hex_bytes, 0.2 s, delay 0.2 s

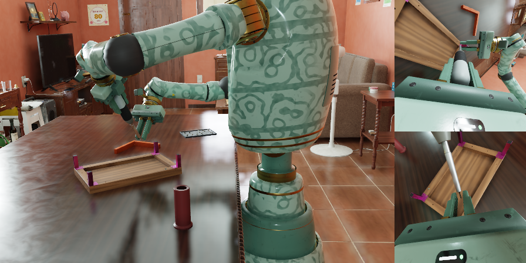R -209 376 1383, -23 69 -69, -94 1 33, 14. L -250 242 1266, 20 77 60, 49 -61 63, 32. Base. Camera 483, -1 26 97, 100 3 0

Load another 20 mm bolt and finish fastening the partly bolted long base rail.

7F17F87A5800800800DF2800800800800800800CCD800800800
